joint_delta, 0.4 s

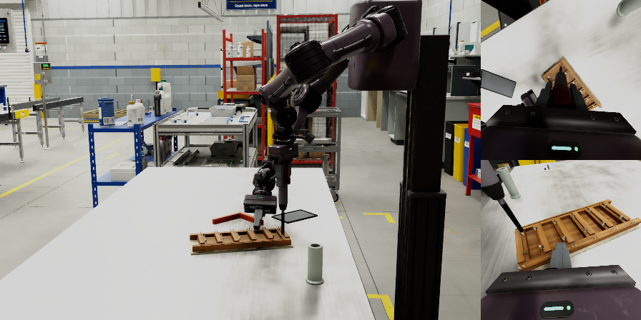R joints 42 9 -114 39 8 33 -130, 437 73 801, 8 85 -51, 100 -9 1, 0. L joints 68 41 -101 111 -72 -24 -52, 349 143 967, 0 1 -100, 50 87 1, 35. Torso joints 926. Base. Camera 343 1708 1336, 9 -98 -19, -100 -9 -1

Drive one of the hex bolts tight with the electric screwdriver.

R500498498496495497501501 L494503497495512498489465 T499 B500500500
